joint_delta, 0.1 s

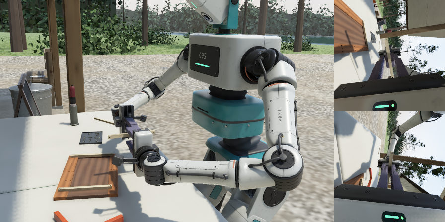R joints 26 49 -53 104 147 -46 -10, 380 -10 910, 1 100 0, 1 0 100, 10. L joints 29 45 -52 96 146 -52 -8, 410 18 910, -1 -100 0, 0 0 100, 34. Torso joints 327. Base. Camera 656 948 1257, -36 -90 -26, -93 37 2

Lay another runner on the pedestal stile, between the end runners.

R500500500500500500500490 L503492496502492510506500
